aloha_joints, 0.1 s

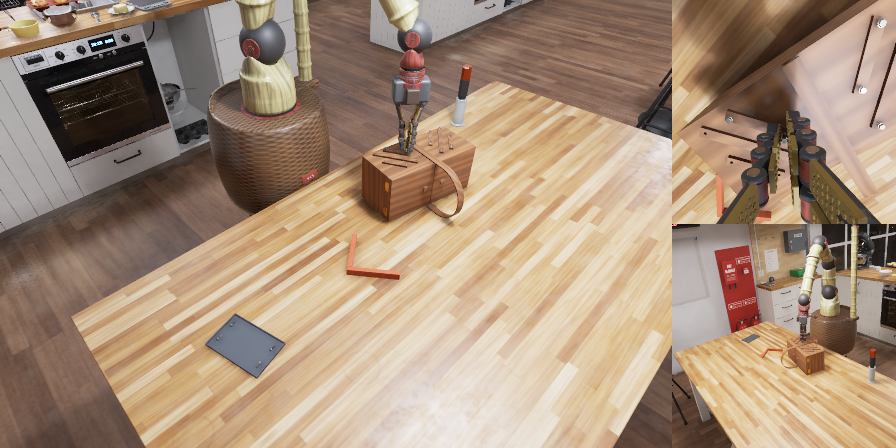R joints -23 0 35 110 -10 32 73, 451 152 945, 7 -7 -100, 67 74 0, 6. Torso joints 225. Base. Camera 1090 -684 1587, -55 49 -67, 68 73 -2
[-0.402, -0.005, 0.616, 1.924, -0.166, 0.565, 1.272, 0.04, 0.225, 0.000, 0.000, 0.000]

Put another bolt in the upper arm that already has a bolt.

[-0.402, -0.001, 0.618, 1.922, -0.167, 0.561, 1.274, 0.00, 0.225, 0.000, 0.000, 0.000]
